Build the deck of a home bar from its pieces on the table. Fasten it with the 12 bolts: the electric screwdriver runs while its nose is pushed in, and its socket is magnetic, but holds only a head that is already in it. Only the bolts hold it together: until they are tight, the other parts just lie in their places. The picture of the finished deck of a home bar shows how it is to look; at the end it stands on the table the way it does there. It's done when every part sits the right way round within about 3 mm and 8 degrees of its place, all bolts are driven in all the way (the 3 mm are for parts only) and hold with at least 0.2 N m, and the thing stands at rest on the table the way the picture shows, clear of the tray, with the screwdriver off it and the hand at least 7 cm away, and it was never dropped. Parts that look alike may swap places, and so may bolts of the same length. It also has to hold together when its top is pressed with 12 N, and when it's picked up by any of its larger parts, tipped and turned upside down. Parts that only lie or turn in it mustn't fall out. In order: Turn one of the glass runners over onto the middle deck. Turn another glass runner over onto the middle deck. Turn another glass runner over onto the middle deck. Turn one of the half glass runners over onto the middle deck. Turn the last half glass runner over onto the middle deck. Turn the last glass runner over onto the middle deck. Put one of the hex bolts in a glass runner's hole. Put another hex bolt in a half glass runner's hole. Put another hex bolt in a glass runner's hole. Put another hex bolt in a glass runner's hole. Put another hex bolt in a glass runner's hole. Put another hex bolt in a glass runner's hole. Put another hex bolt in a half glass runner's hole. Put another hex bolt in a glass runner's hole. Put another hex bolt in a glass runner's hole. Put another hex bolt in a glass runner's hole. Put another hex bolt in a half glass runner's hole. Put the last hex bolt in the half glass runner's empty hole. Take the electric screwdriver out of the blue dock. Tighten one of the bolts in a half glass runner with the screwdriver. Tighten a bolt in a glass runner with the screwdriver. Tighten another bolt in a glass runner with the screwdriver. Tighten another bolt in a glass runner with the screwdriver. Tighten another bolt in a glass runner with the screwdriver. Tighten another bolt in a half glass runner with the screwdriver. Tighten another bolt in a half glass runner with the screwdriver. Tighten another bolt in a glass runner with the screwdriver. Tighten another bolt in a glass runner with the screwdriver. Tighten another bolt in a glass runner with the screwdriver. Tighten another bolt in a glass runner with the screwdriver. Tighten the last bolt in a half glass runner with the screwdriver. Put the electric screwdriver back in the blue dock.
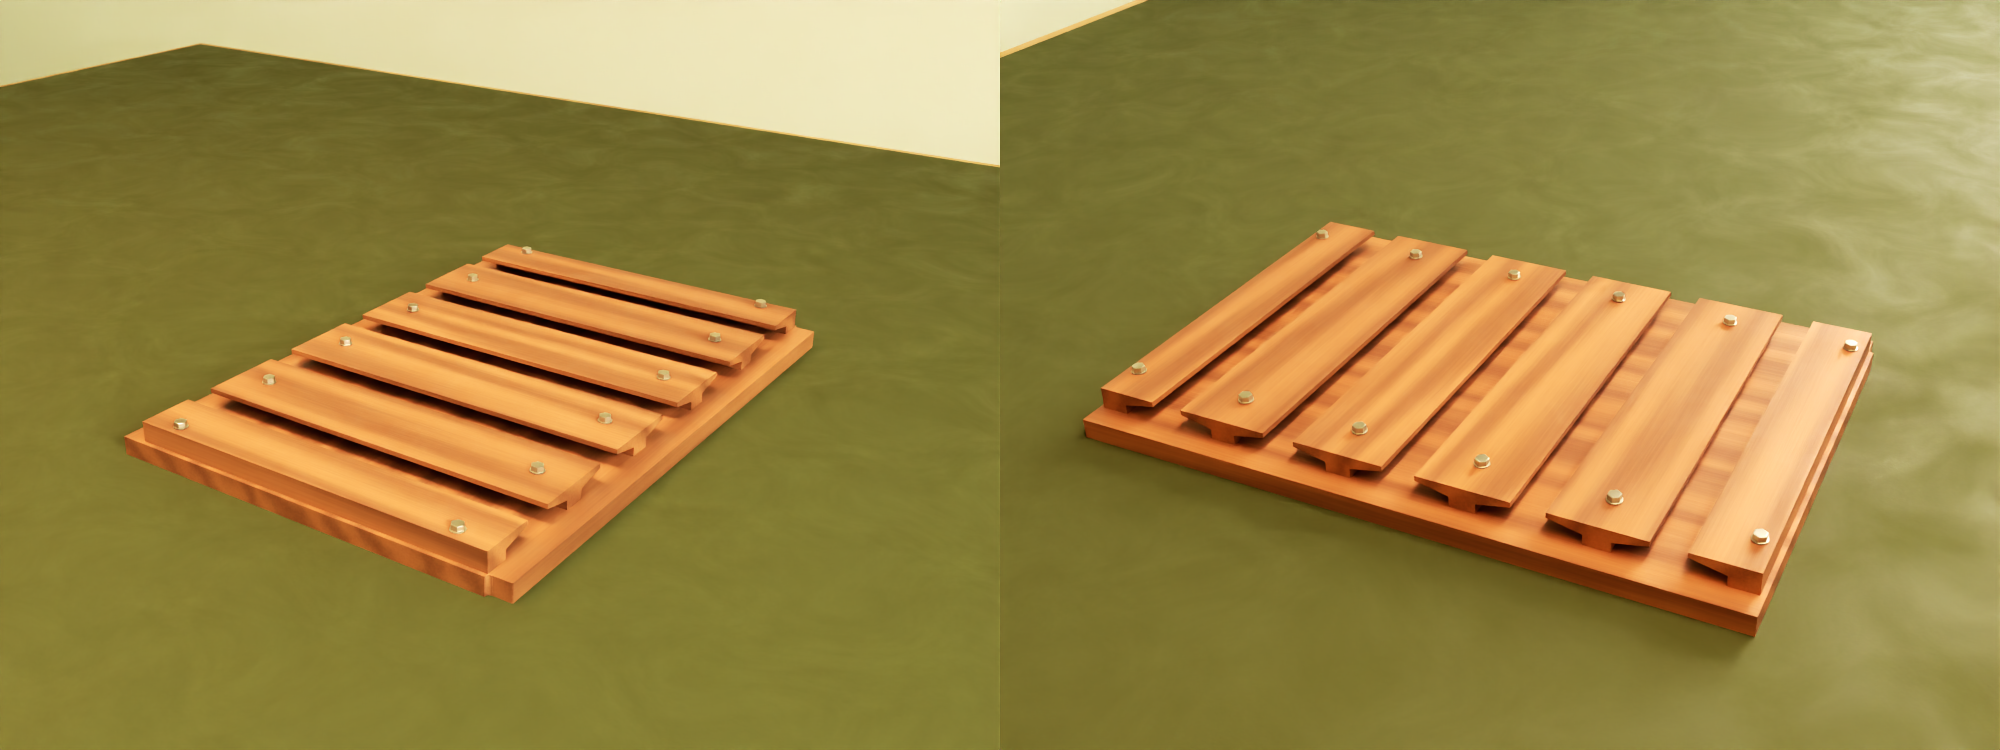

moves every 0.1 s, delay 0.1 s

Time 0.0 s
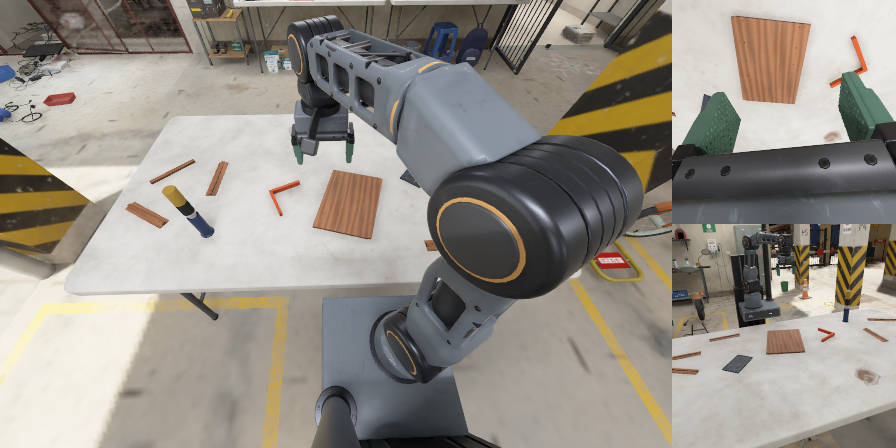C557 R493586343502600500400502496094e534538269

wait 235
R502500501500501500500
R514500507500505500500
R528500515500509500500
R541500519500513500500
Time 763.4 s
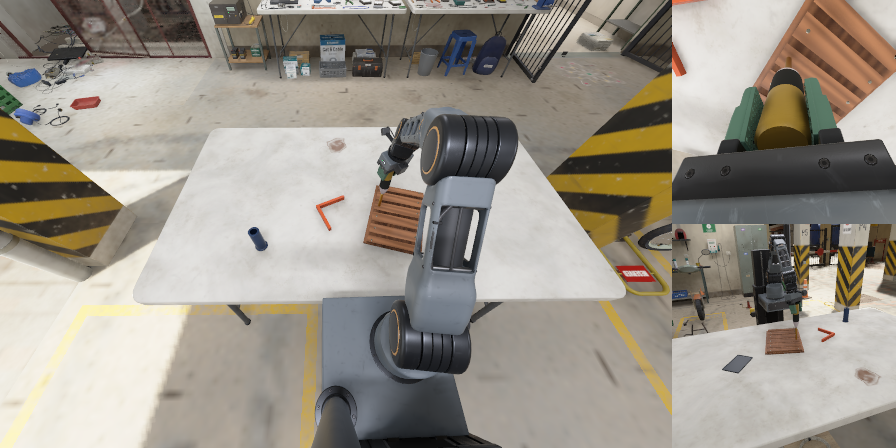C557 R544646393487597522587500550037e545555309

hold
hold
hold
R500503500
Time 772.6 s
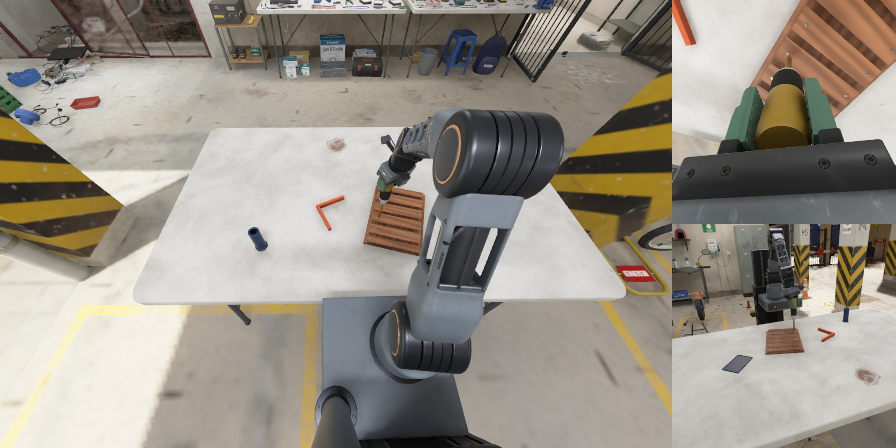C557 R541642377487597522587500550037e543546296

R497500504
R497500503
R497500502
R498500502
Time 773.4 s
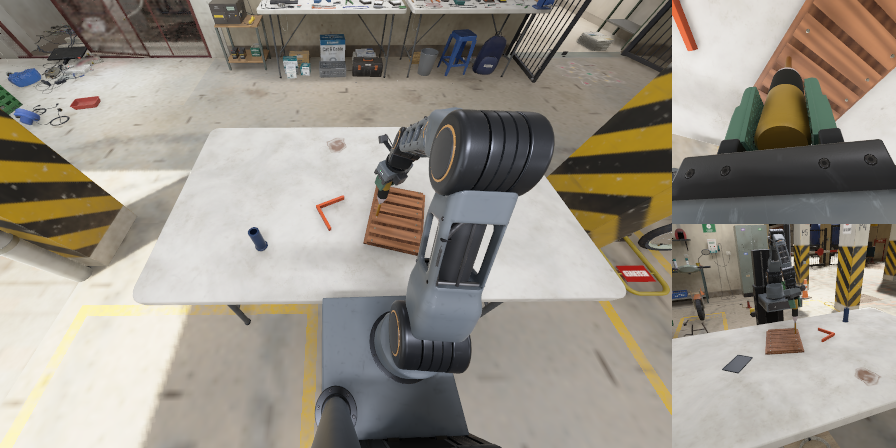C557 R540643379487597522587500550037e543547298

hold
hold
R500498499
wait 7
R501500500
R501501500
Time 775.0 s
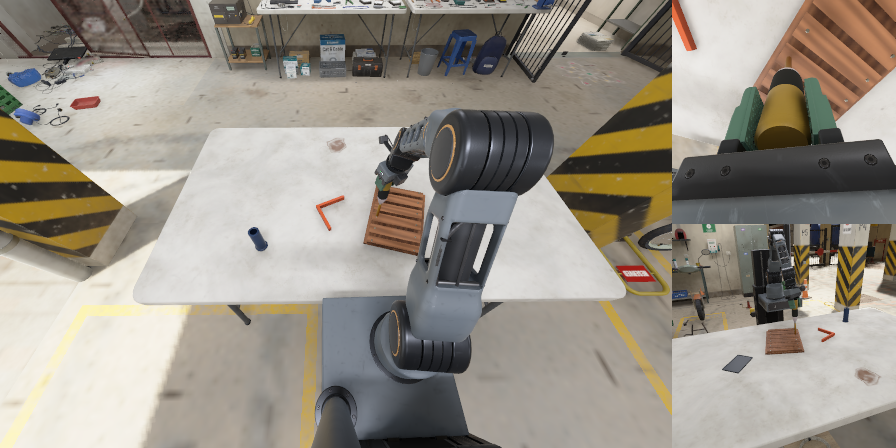C557 R540644379487597522587500550037e543547298

R501501500
R501502500
R500503500
R500504500
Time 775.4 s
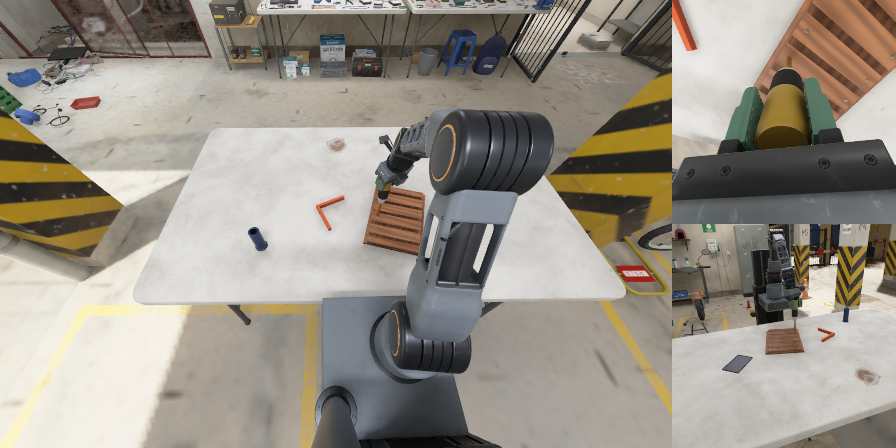C557 R540644379487597522587500550037e543547298

hold
hold
hold
hold
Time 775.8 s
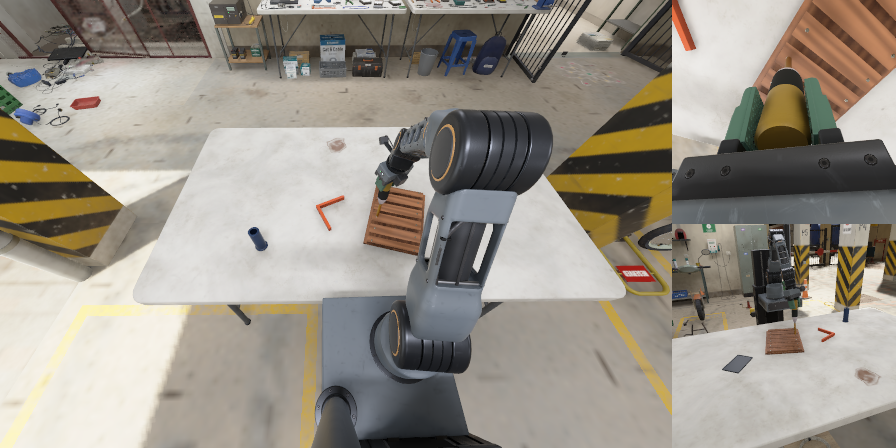C557 R540644379487597522587500550037e543547298

hold
hold
hold
hold
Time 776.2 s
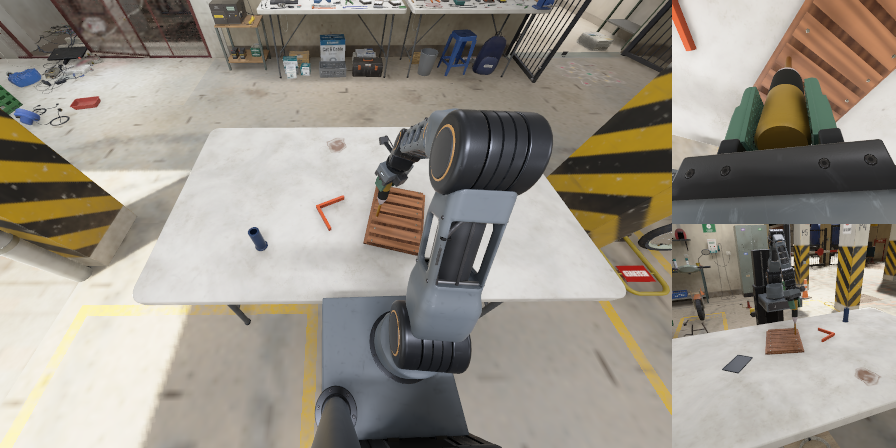C557 R540645379487597522587501550037e543548298

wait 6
R500502500
R500503500
hold
R500503500
R500503500
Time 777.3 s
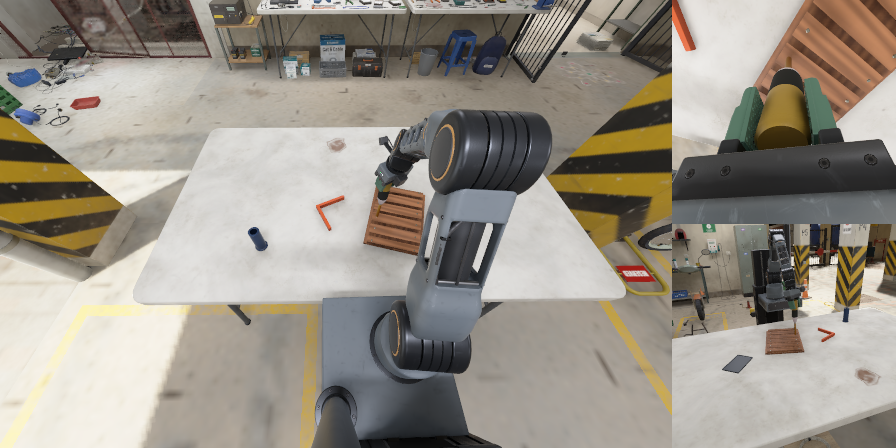C557 R540645379487597522587501550037e543548299

hold
R500503500
hold
hold
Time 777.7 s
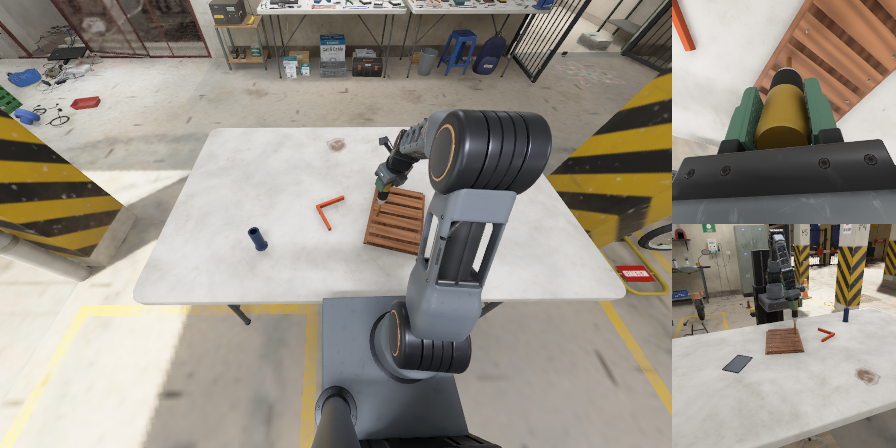C557 R540645379487597522587500550037e543548299

R500503500
hold
hold
hold
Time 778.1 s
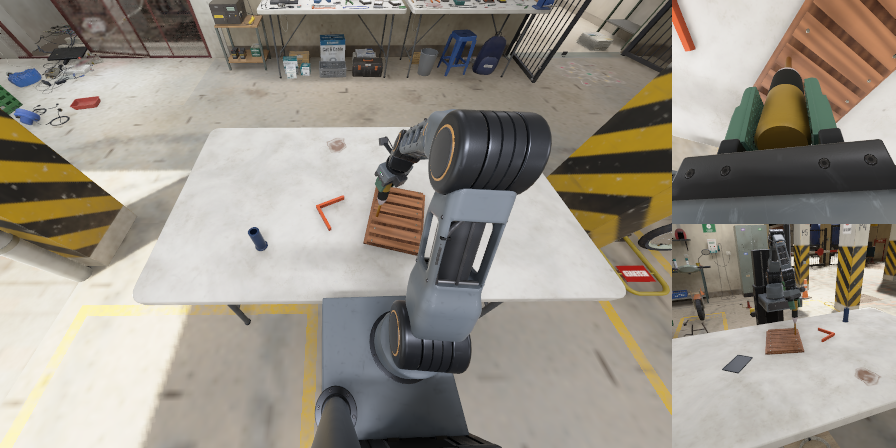C557 R540645379487597522587500550037e543548299

hold
hold
hold
hold
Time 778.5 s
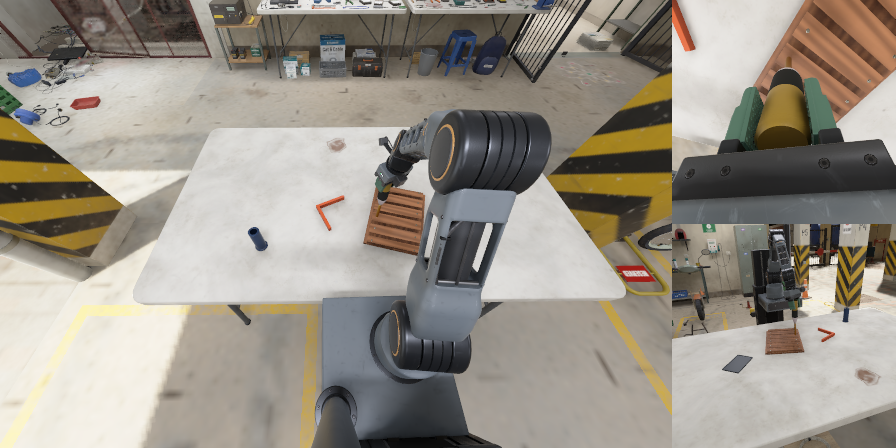C557 R540645379487597522587500550037e543548299

R500503500
hold
hold
hold
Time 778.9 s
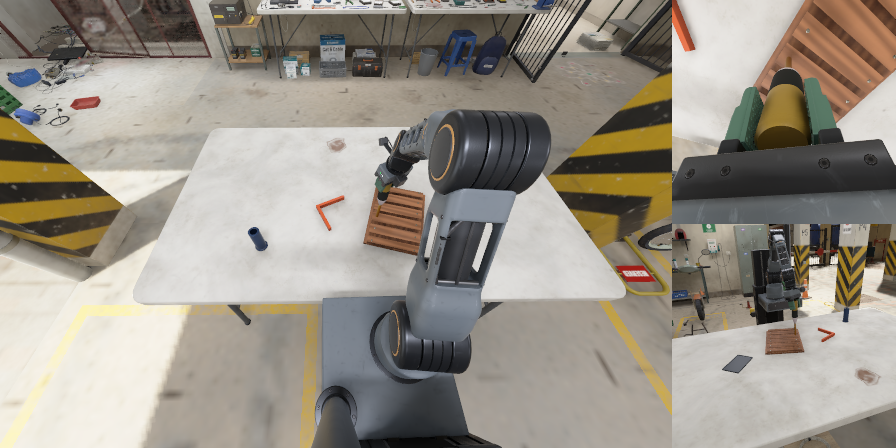C557 R540645379487597522587500550037e543548299

hold
hold
R500503500
hold
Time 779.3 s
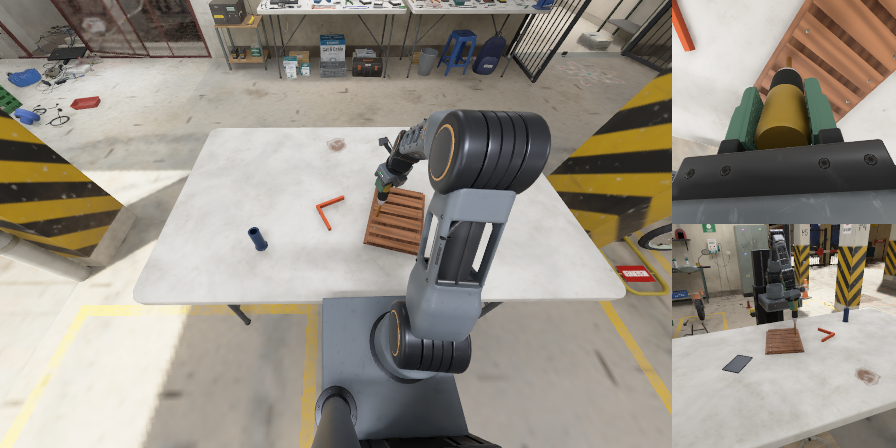C557 R540645379487597522587500550037e543548299

R500503499
hold
R500502500
hold
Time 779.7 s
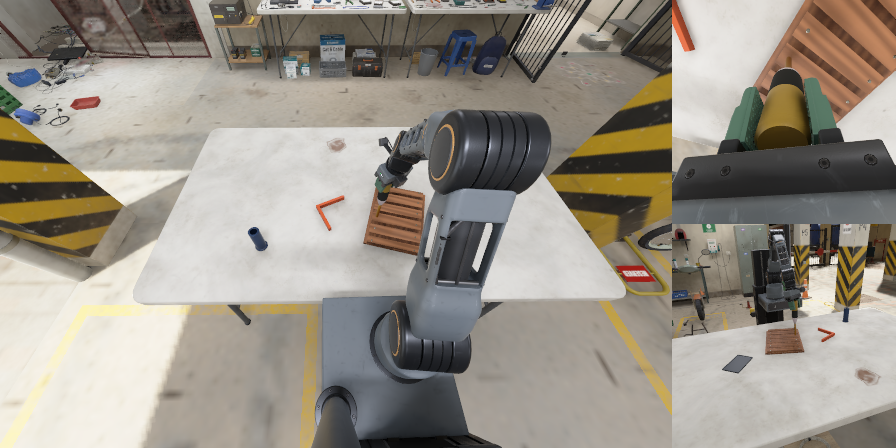C557 R540646379487597523587500550037e543548299

R500503501
hold
hold
hold
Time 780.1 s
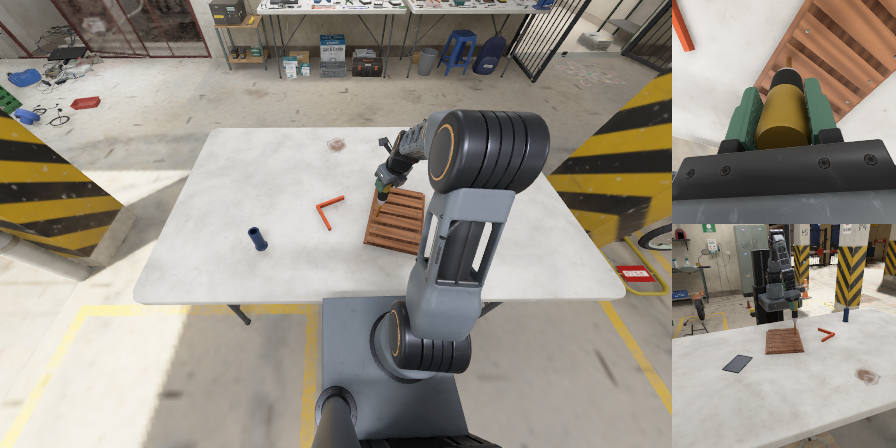C557 R540646379487597522587500550037e543548299

hold
hold
R499503500
hold
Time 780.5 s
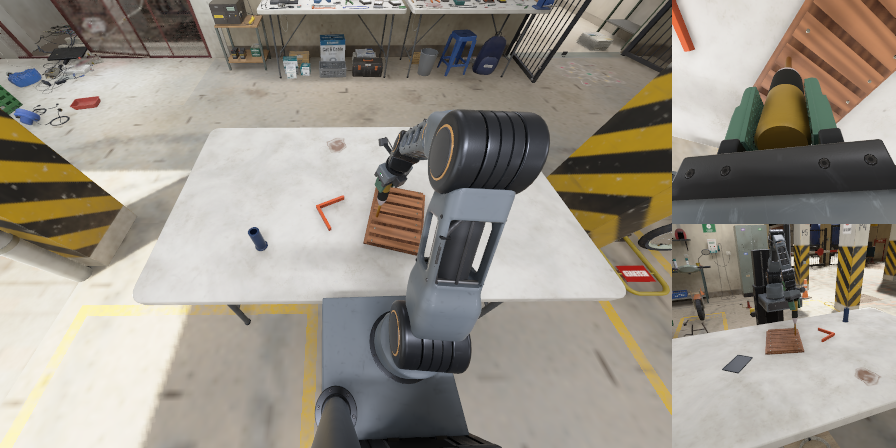C557 R540646379487597522587500550037e543548299

hold
hold
R501503500
hold
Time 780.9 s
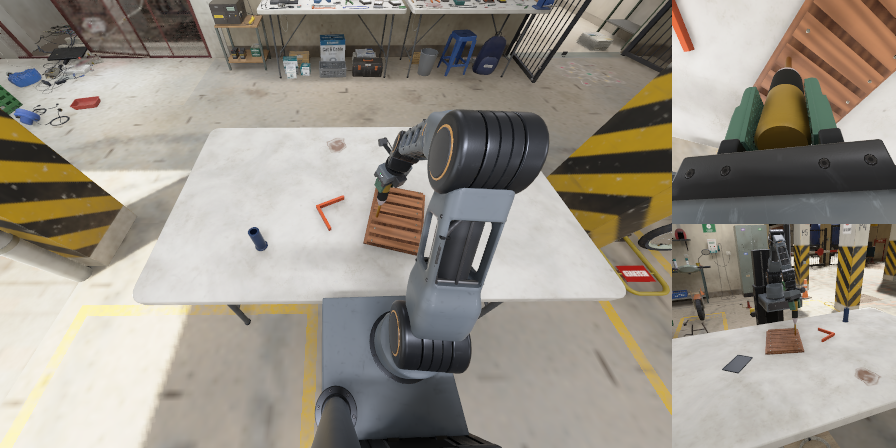C557 R540646379487597522587500550037e543548299

hold
hold
hold
R499503500
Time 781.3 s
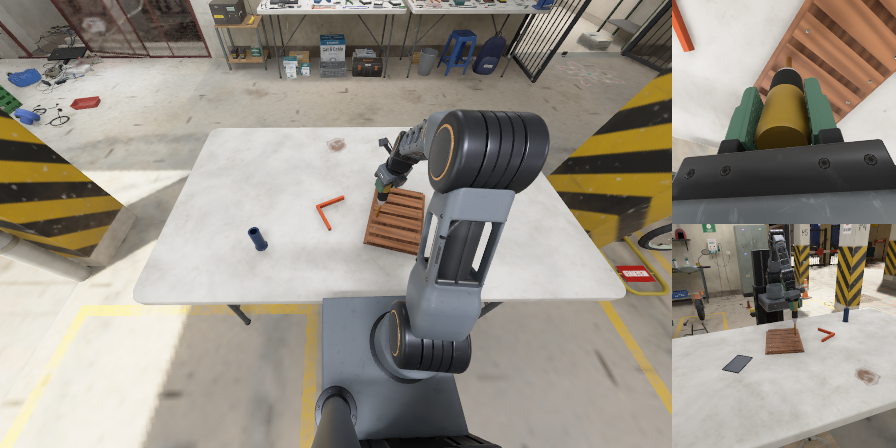C557 R540646379487597522587501550037e543548299

hold
R500503500
hold
hold
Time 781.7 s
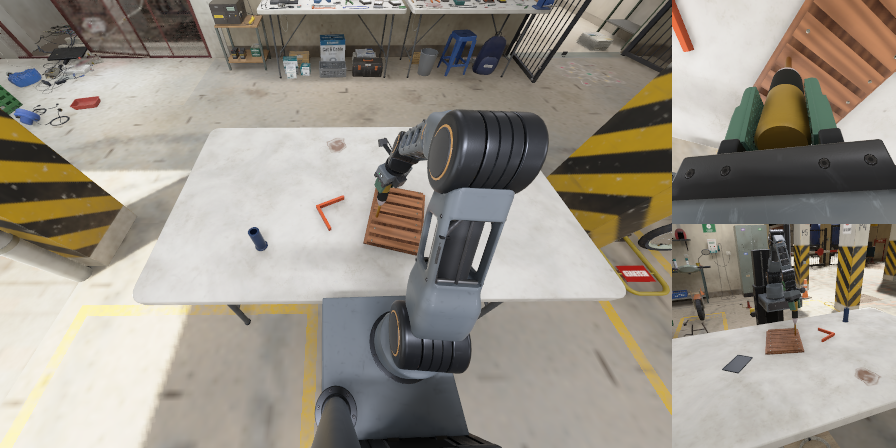C557 R540646379487597522587500550037e543548299

hold
hold
hold
hold
